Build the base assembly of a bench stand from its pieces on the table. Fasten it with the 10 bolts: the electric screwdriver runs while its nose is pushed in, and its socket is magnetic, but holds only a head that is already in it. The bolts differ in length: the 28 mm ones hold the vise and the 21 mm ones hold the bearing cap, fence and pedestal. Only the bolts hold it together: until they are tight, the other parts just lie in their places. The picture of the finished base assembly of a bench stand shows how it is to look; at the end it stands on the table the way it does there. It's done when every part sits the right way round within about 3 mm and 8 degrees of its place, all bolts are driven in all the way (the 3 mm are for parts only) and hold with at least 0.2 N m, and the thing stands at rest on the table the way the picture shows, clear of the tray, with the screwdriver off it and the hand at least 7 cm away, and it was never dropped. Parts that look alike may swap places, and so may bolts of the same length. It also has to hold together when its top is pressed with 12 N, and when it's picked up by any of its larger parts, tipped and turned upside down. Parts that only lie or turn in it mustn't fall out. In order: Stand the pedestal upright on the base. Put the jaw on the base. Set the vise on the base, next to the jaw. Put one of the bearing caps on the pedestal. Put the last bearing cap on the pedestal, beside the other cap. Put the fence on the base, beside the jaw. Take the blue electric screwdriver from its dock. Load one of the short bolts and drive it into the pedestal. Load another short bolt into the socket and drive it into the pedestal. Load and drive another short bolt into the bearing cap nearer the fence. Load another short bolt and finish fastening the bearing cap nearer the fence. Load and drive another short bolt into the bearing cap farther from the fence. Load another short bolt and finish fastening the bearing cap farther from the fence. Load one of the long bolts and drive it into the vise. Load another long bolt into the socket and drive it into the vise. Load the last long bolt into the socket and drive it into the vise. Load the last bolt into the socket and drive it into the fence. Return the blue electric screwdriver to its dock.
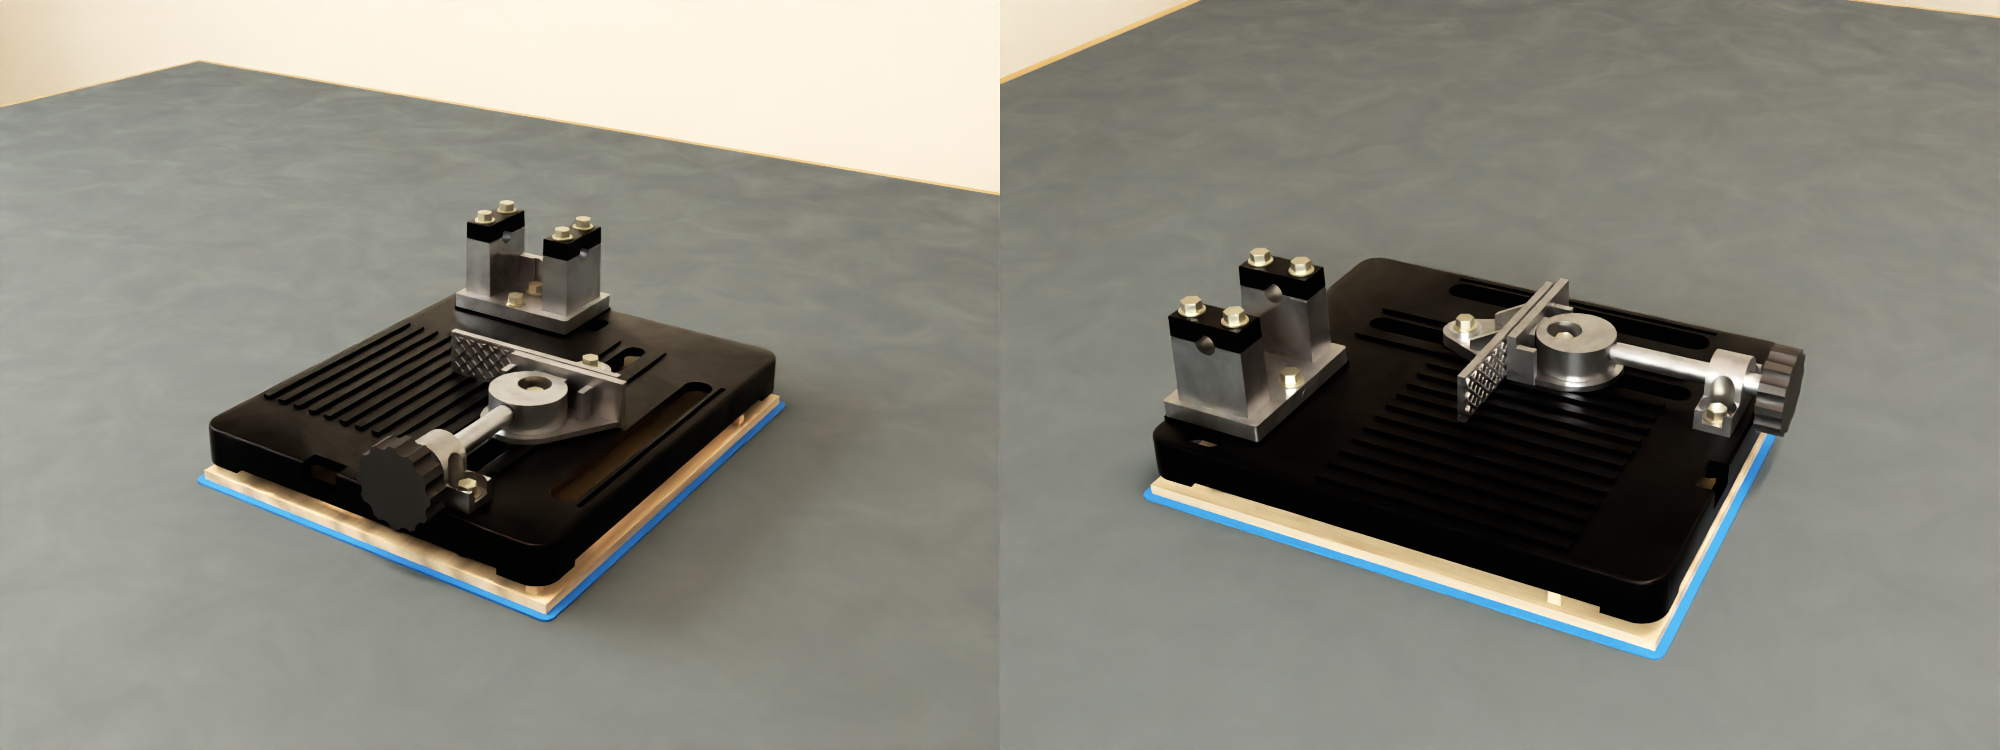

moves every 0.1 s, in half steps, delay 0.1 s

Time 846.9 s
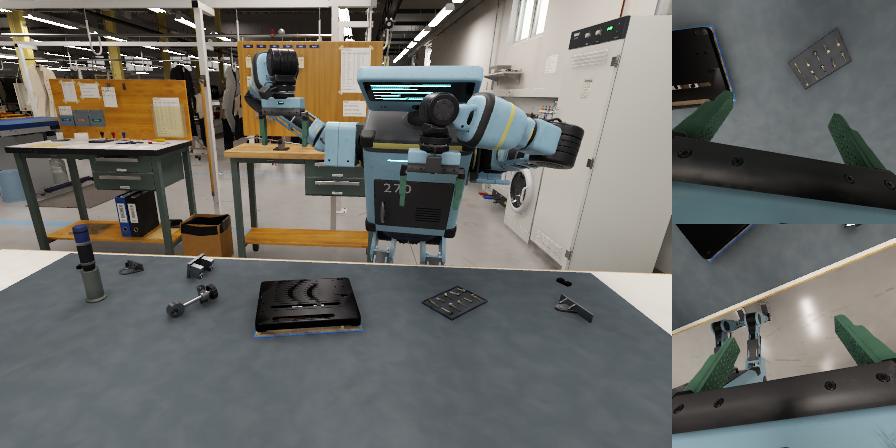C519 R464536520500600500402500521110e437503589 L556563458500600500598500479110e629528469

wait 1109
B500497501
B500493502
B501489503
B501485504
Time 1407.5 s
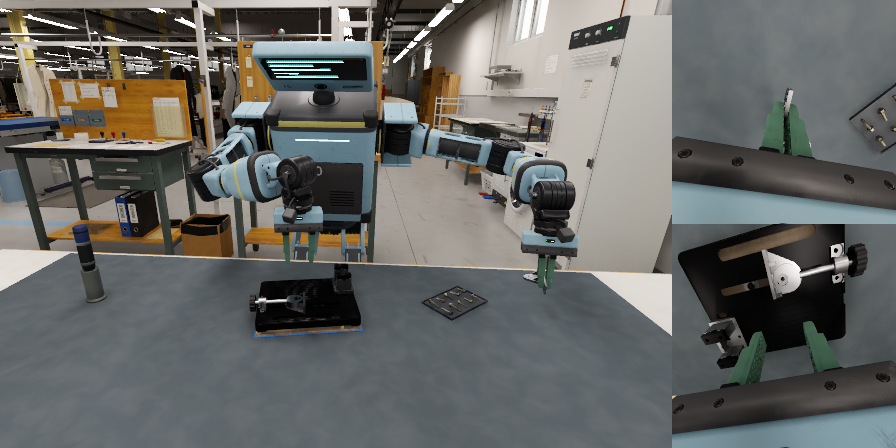C519 R477596454500600500401500488045e416556496 L624608447501599483410508542004e630544532

R400494482 L394486504511554494500
R400492482 L394488502509554495500
R398492482 L394488502509554495500
R400494484e436488524 L392490505510552497500
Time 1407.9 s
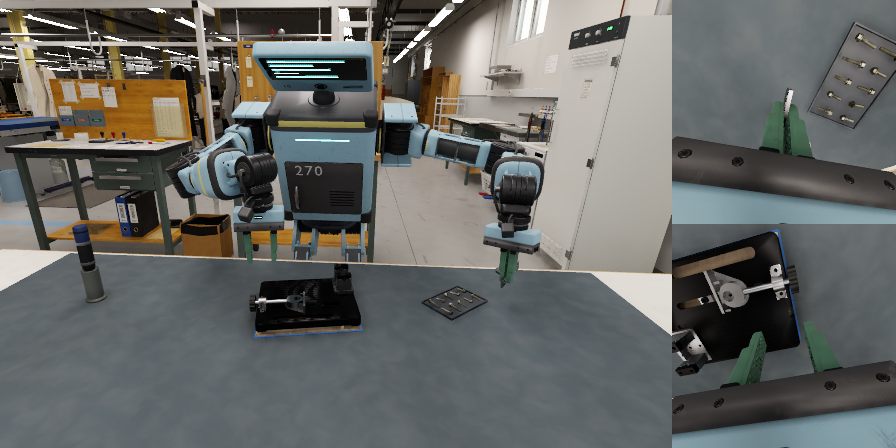C519 R455595450500600500401500488045e401555500 L601605448500600490434508575004e627545527

R402496483 L393492507510552497500
R404496482 L393492507508552498500e466500452
R411494484 L392492505508552499500
R433496488 L392490503509552501500
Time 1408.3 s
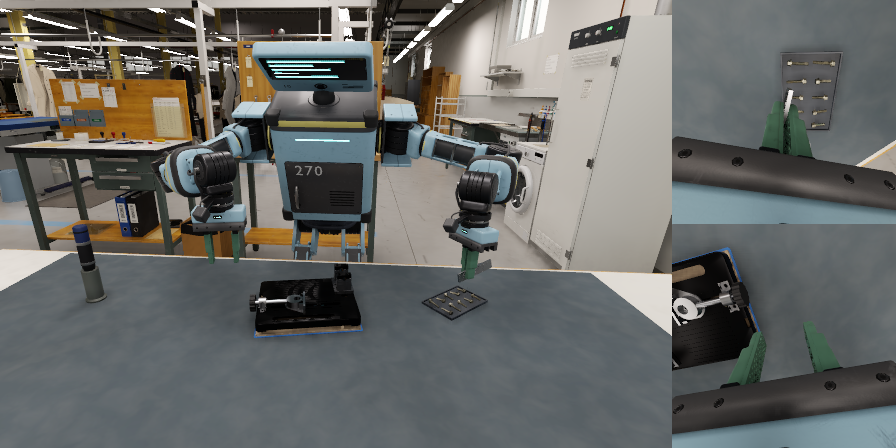C519 R434594446500600501401500488045e388553505 L578603449500600496468504595004e621547517

R455500491 L392492505509552501500
R477500495 L392494503507552502500
L392496503507552502500
L392498505509554501500
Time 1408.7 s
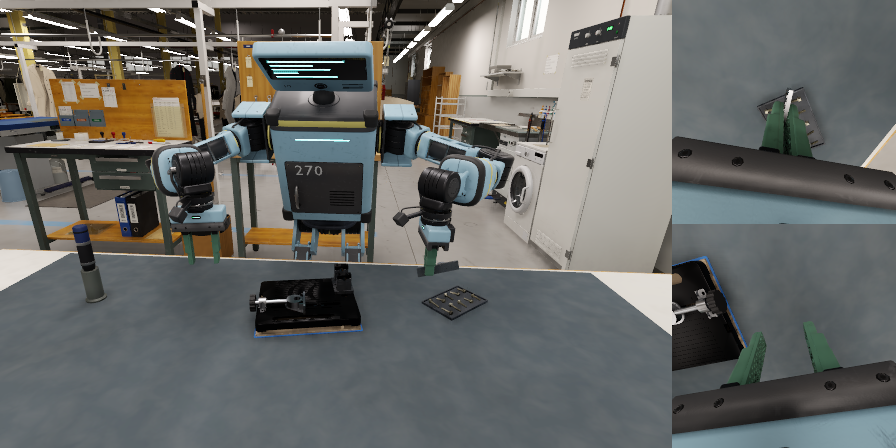C519 R426593445500600501401500488045e384552508 L555602450499600502507498600004e610548506

L392498505508554504500
L394496502508552506500
L394496502508552506500
L394498502506554506500
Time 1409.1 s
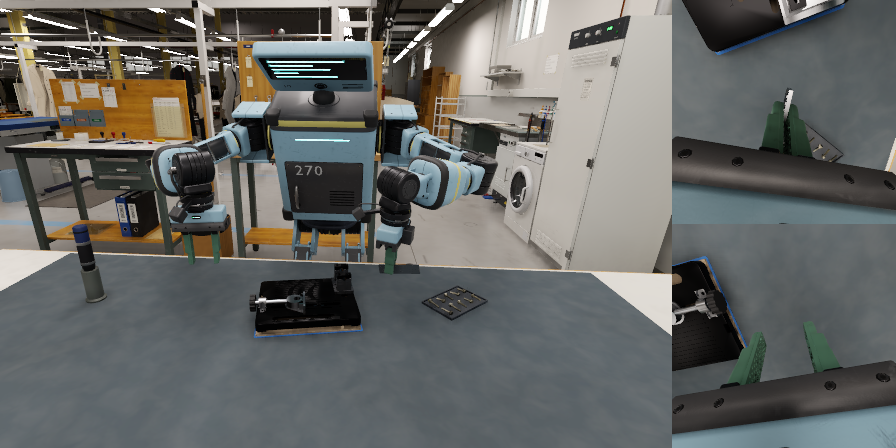C519 R426593445500600501401500488045e384552508 L532601451498600509546492589004e594550495

L392502503506556506500
L392504505507556508500
L392506505507556510500
L394508504508558512500
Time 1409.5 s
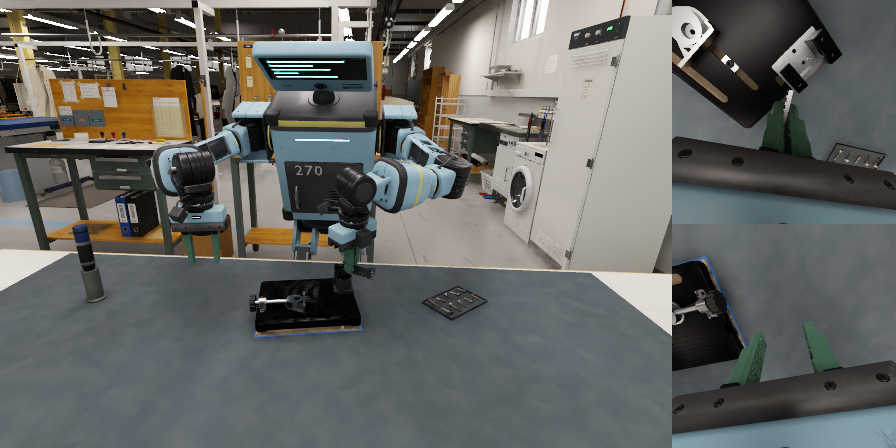C519 R426593445500600501401500488045e384552508 L508602452498599516578492562004e575550487

L398514503508560512500
L410522501506558513500
L425532503506552513500
L454536502502532508500
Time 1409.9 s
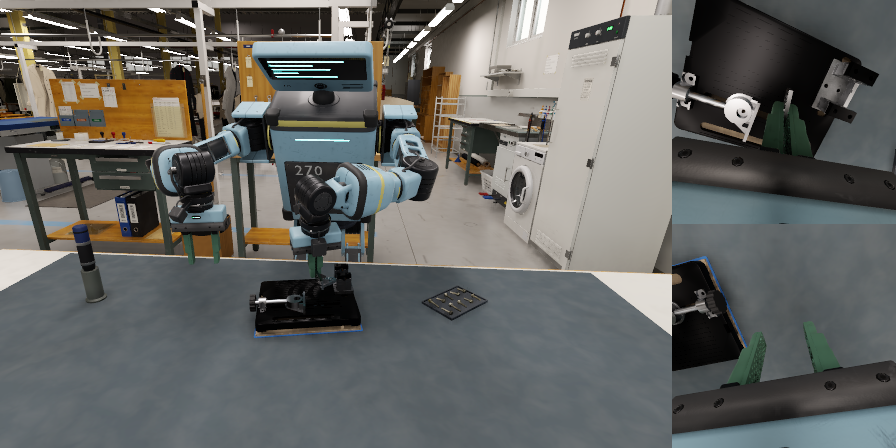C519 R426593445500600501401500488045e384552508 L487606452498597523597497522004e553551485

L481536500501512504500
L497524499
hold
L500498500497500499500
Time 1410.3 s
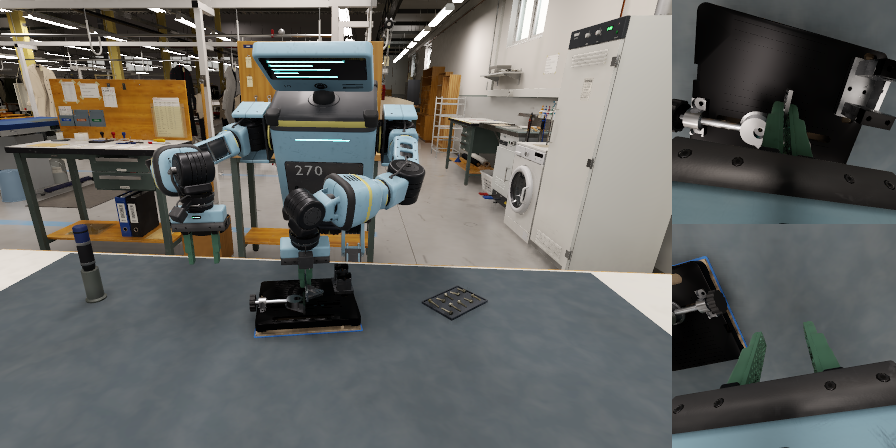C519 R426593444500600501401500488045e384552508 L483612452497597524599500513004e545554486

hold
L500500500
hold
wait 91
L502504499
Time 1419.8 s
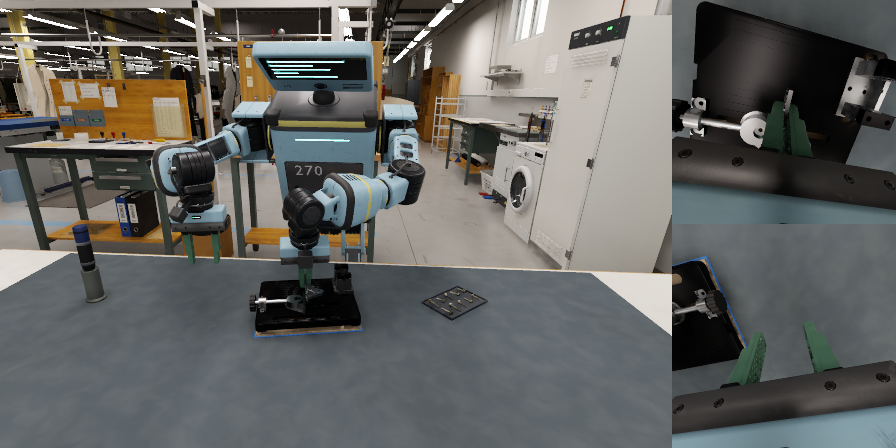C519 R426593445500600501401500488045e384552508 L483612452498597524599499513004e545554486

L504512501502502499500
L507520502
L503526503
L500524500
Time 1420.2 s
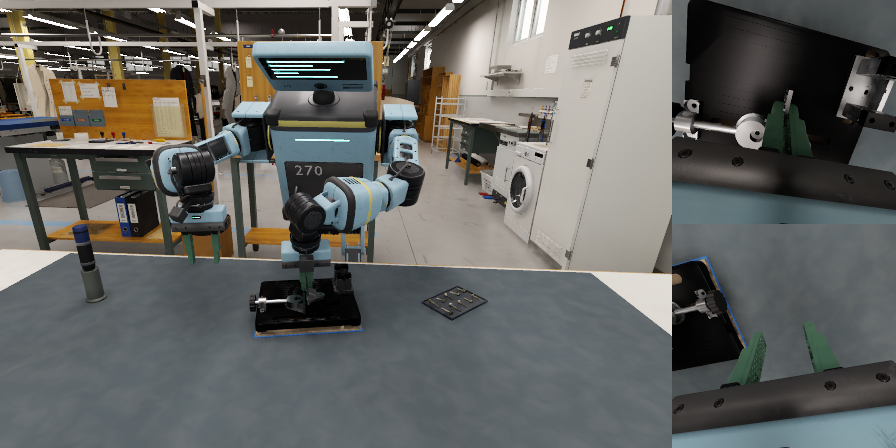C519 R426593445500600501401500488045e384552508 L484615453498597524599499512004e545555487

L498514501
L496506499
L496502499
L496502499
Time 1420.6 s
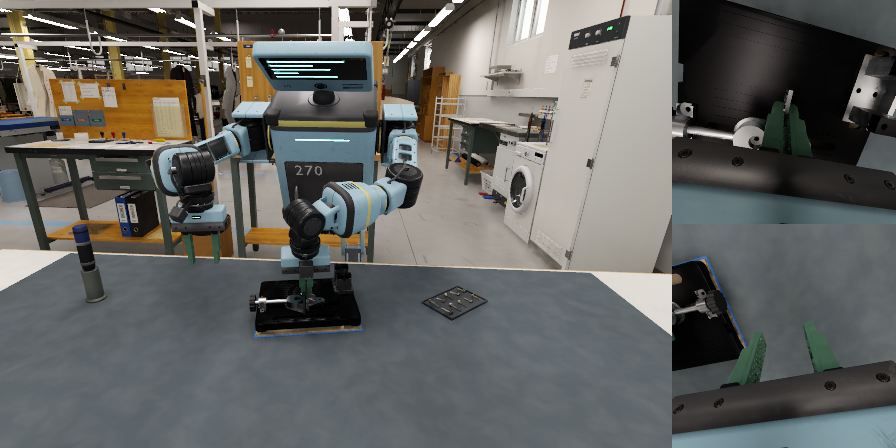C519 R426593445500600501401500488045e384552508 L484618453498597524599499512004e544556487

hold
L500504500
L500504500
hold
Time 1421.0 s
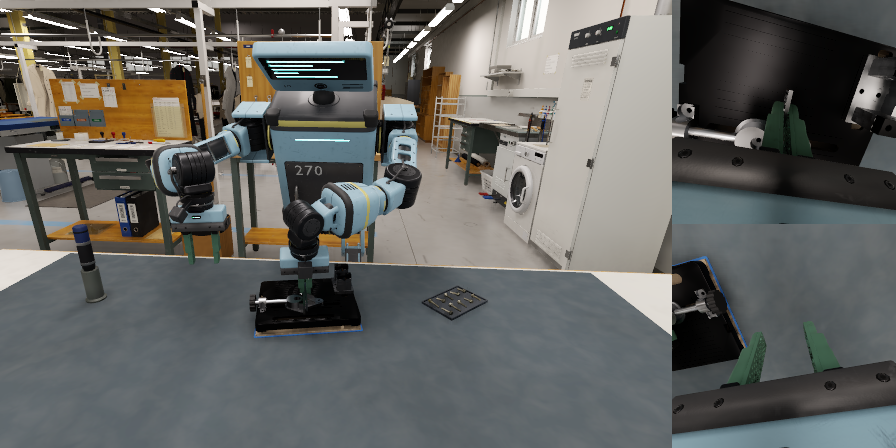C519 R426593445500600501401500488045e384552508 L483618453498597524599499512004e544557487

hold
L500500500
hold
hold
Le499492496
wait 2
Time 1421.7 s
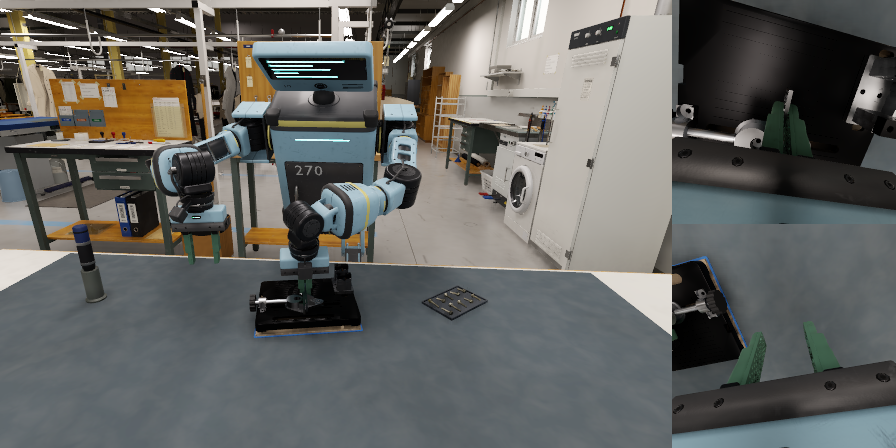C519 R426593445500600501401500488045e384552508 L483619453498597525599499512004e543556487

hold
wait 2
L500502500
L500504500
L500504500
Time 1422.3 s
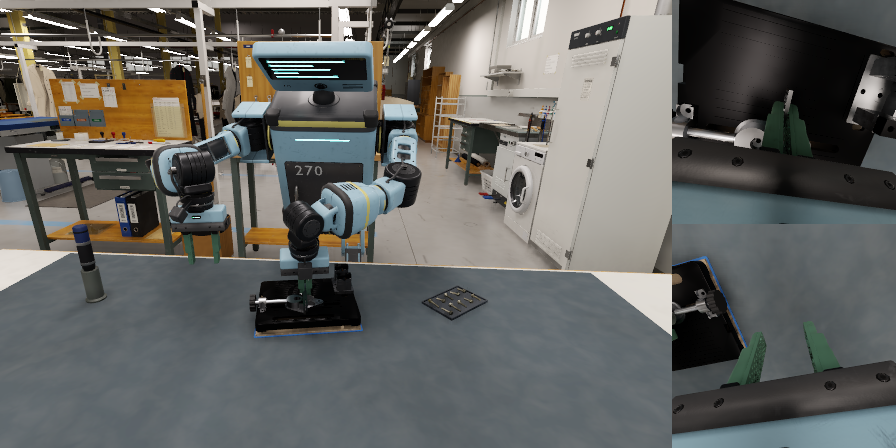C519 R426593445500600501401500488045e384552508 L483619453498597524599499512004e543556487

L500500500
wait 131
L500500500500500500514
L500500500500500500510
hold
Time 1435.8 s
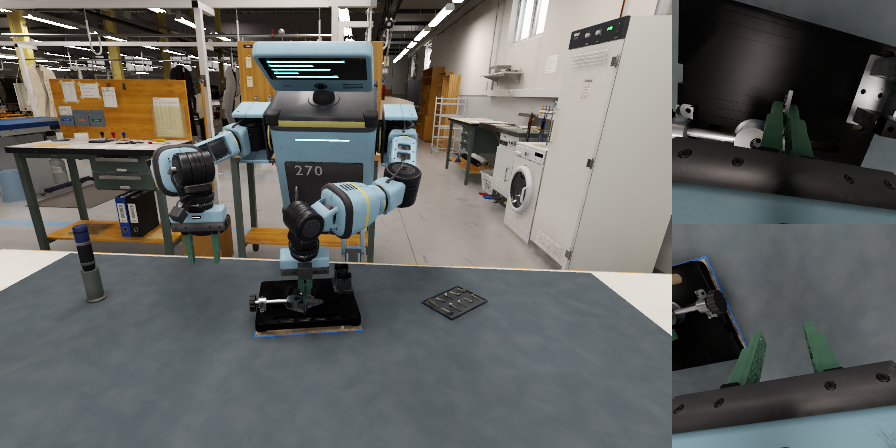C519 R426593445500600501401500488045e384552508 L483619453498597524599499512012e543556487

hold
R494492502500498500500 L499490498
R484478503500494500500 L500474494
R466462507500488500506 L510454493500498500500
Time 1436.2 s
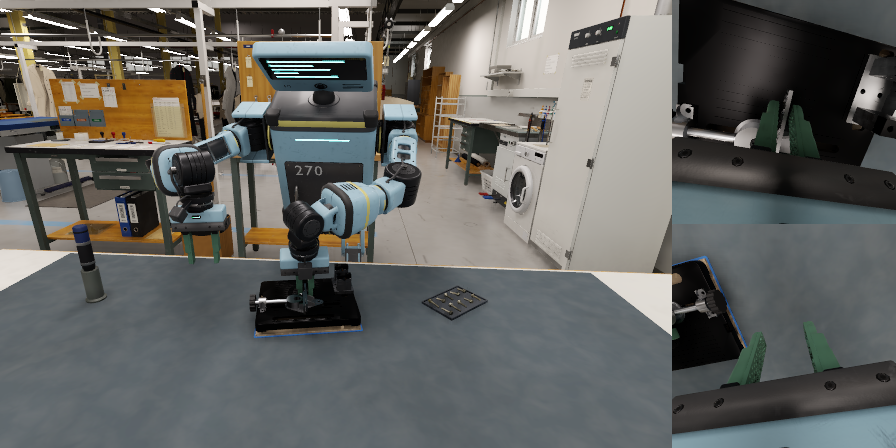C519 R425593445500600501401500488045e383552508 L483618452498597525599499512014e543555487

R441452513500480500500 L528440495497494499500
R419452517500474500500 L554442499495490497503
R407458519500470500500e445460539 L582460507492486496500
R403466518500470500500 L600478512492484496496
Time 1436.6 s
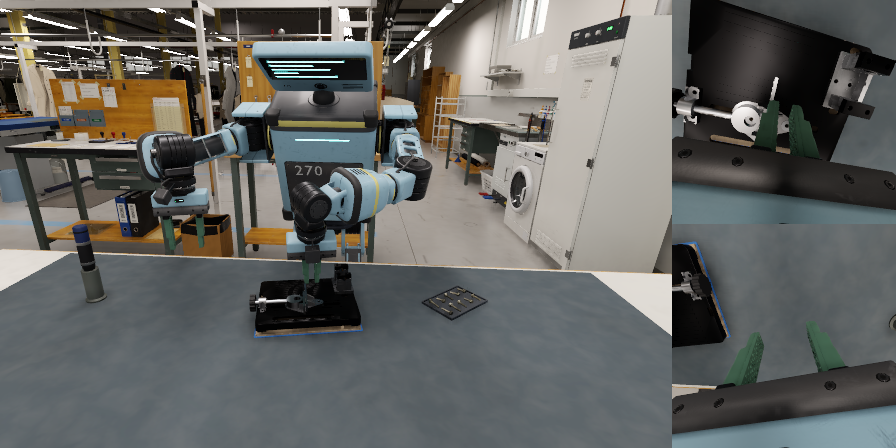C519 R414584447500600500403500474051e376547512 L489607451498597522599498516017e552550485

R399470520500472500500 L605490515494484496500
R397476520500472500500e455478544 L605498515495484497500
R396478523500472500500 L605502513495484497500
R396480523500470500500 L605504515494484496500
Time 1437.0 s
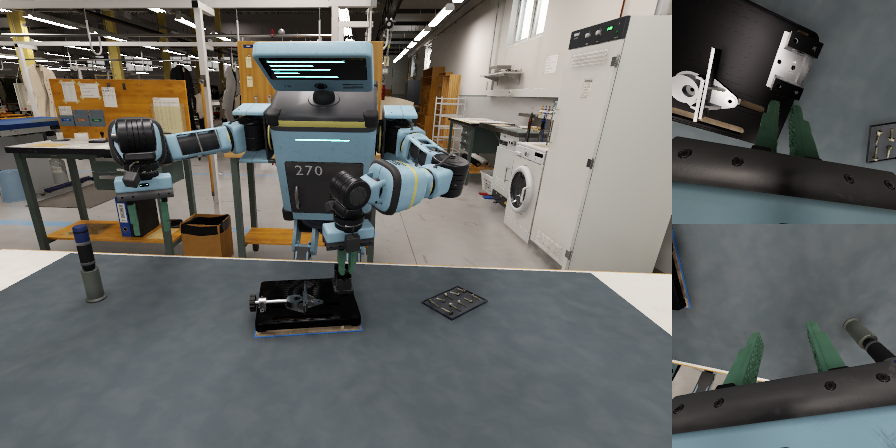C519 R392577451500600500411500454051e366541521 L511604454498599516596497528013e576549488

R398482522500470500500 L605504513492484496500
R396488523501470502500 L605510515493484498500
R395490521501470502500 L605514513495484497500
R399492520500470500500 L605516513495484497500
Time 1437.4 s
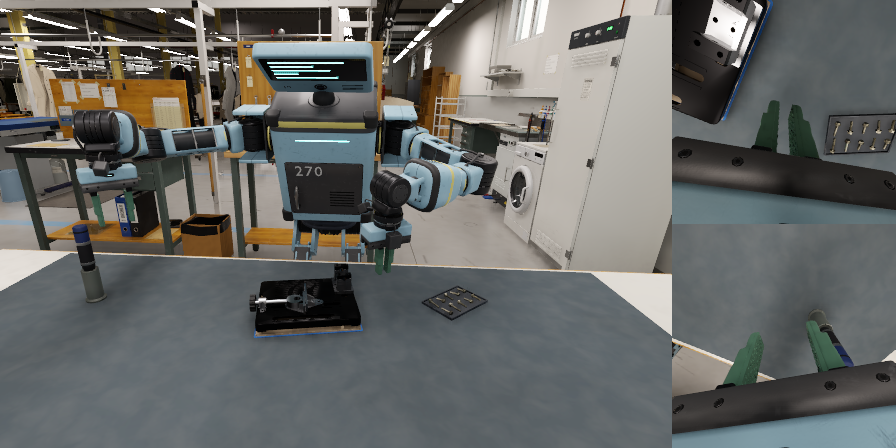C519 R370573456500600500424500435051e359538530 L534605457499599510592497539013e597550496

R404500520500470500500e485488526 L602518511493484498500
R421506517498474501500 L602522511493484498500
R445512513498480501500 L601528514493484498500
R471514507501488502500 L595536514493484498500
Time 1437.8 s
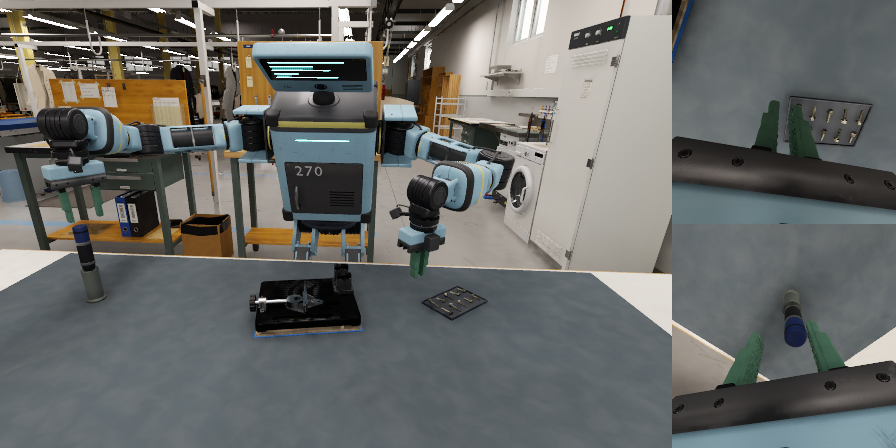C519 R350573461501600500439500421051e356536535 L556609460499600505586498550013e613549509

R488508502501494502500 L586542514494486500500
L568542510496488499500e533496544
L544536507496490499500
L521524502
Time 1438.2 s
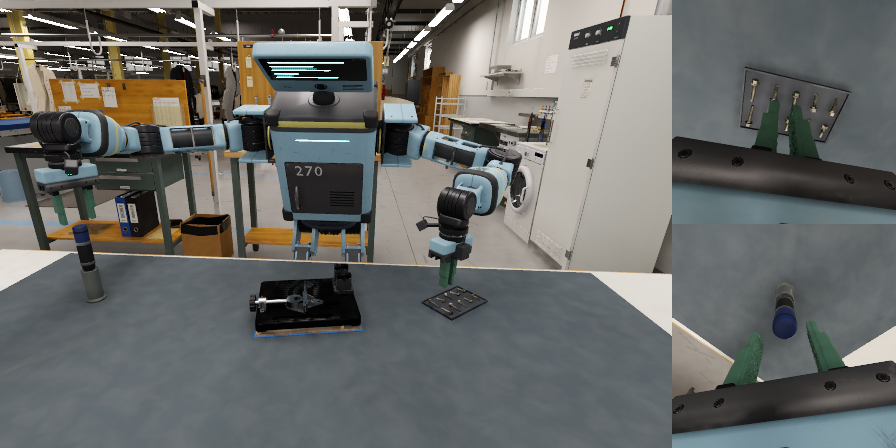C519 R346575461500600500444500417051e355537536 L575617463499600501581500559013e623549521

R500500500 L509510501
L502500499
hold
hold
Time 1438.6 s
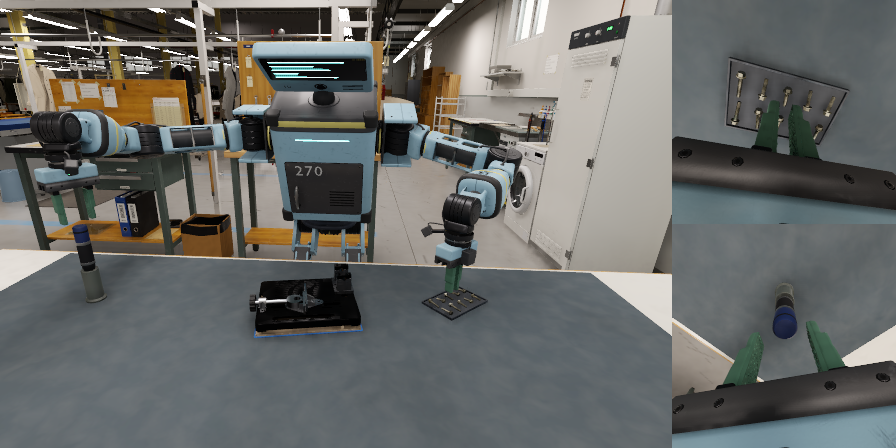C519 R346575462500600500444500417051e355537536 L578620463500600499579501561013e624549523

hold
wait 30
R498512501
R497528499
R497546499
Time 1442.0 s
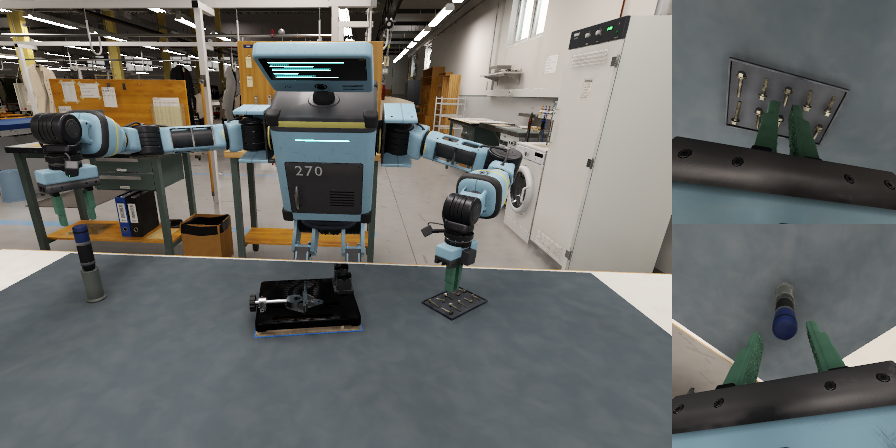C519 R346576462500600500444500417051e355537536 L578620463500600499579501561013e624549522

R500558500
R500564500
R500564500
R498556501
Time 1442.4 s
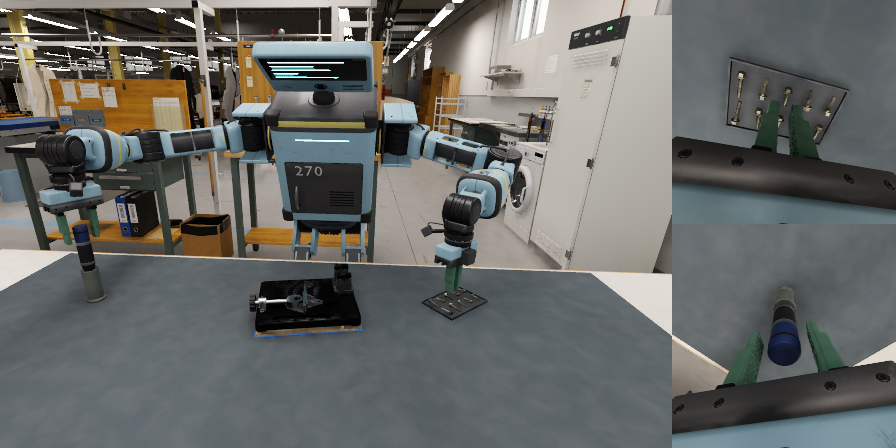C519 R345589461500600500444500417051e355541537 L577620463500600500579501561013e624549522

R500544500
R500528500
R500514500500502500460
R500504500500502500460
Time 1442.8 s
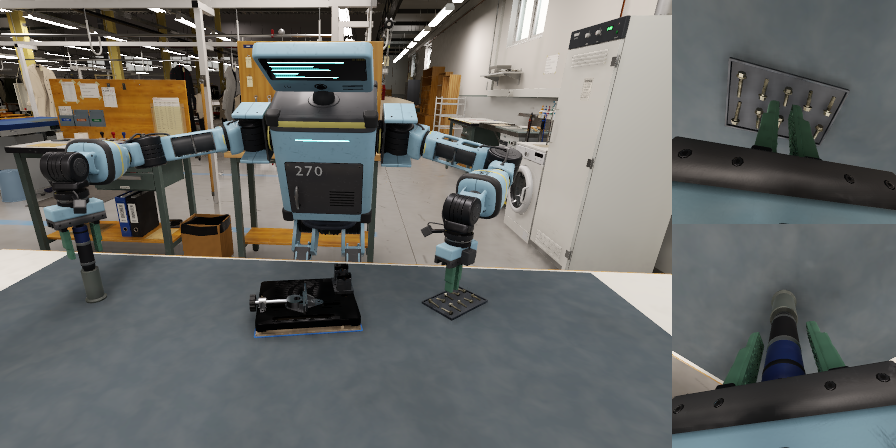C519 R345597461500600500444500417051e355545538 L577620463500600500579501561013e624549522

R500500500500500500460
R500500500500498500468
R500498500
R500486500500500500500
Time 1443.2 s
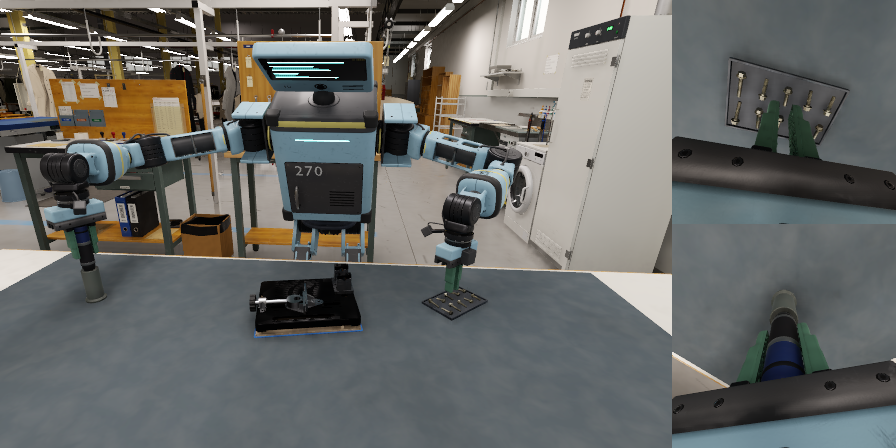C519 R345597461500600500444500417032e355545538 L578620463500600500579501561013e624549522

R500468500
R500444500
R500426500
R500420500
